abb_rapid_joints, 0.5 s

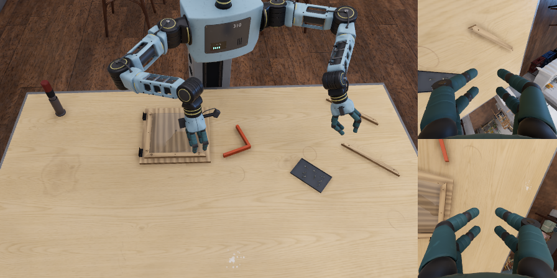R joints 86 56 -72 102 -102 92 -137, 543 -257 1018, 31 1 -95, 95 0 31, 26, tips 19 -21 131, 19 21 131, -19 21 131, -19 -21 131. L joints 102 58 -109 100 60 -71 -72, 595 350 944, 49 29 -82, 38 78 50, 32, tips 19 24 131, 19 -24 131, -19 -24 131, -19 24 131. Torso joints 662. Base. Camera 1198 -435 1995, -56 19 -81, 31 95 1
T_ROB_R: MoveAbsJ [86.4,55.9,-71.9,101.8,-101.7,91.8,-136.7], vmax, fine, tool0;
T_ROB_R: g_MoveTo 25.6;
T_ROB_R: Set_thumb [18.8,-21.0,130.6];
T_ROB_R: Set_index [18.6,20.8,130.9];
T_ROB_R: Set_middle [-18.6,20.6,130.5];
T_ROB_R: Set_ring [-18.6,-20.7,131.1];
T_ROB_L: MoveAbsJ [102.1,58.5,-109.2,99.7,59.9,-70.7,-72.3], vmax, fine, tool0;
T_ROB_L: g_MoveTo 31.8;
T_ROB_L: Set_thumb [18.6,24.0,131.0];
T_ROB_L: Set_index [18.6,-24.0,131.1];
T_ROB_L: Set_middle [-18.6,-23.7,131.1];
T_ROB_L: Set_ring [-18.6,24.0,131.3];
Set_torso [662.2];
Set_base [0.0,0.0,0.0];

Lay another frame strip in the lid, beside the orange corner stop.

T_ROB_R: MoveAbsJ [86.4,56.0,-71.9,101.9,-101.9,91.7,-136.6], vmax, fine, tool0;
T_ROB_R: g_MoveTo 25.8;
T_ROB_R: Set_thumb [18.8,-20.6,130.6];
T_ROB_R: Set_index [18.6,20.2,131.2];
T_ROB_R: Set_middle [-18.6,20.0,130.4];
T_ROB_R: Set_ring [-18.6,-20.8,131.0];
T_ROB_L: MoveAbsJ [100.7,58.6,-113.8,97.2,51.6,-64.6,-91.4], vmax, fine, tool0;
T_ROB_L: g_MoveTo 31.6;
T_ROB_L: Set_thumb [18.6,23.9,131.6];
T_ROB_L: Set_index [18.6,-23.9,131.4];
T_ROB_L: Set_middle [-18.6,-24.3,131.2];
T_ROB_L: Set_ring [-18.6,24.3,131.4];
Set_base [0.0,0.1,0.0];
